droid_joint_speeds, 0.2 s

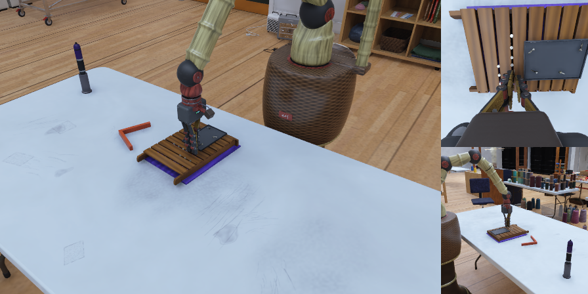R joints 14 29 38 79 0 34 80, 609 -145 67, 0 0 -100, -100 6 0, 6. Torso joints 255. Base. Camera 1427 565 828, -66 -48 -58, -59 81 0

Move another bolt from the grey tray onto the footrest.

[0.00, 0.06, 0.00, -0.05, 0.03, -0.01, 0.05, 0.97, 0.000, 0.000, 0.000, 0.00]
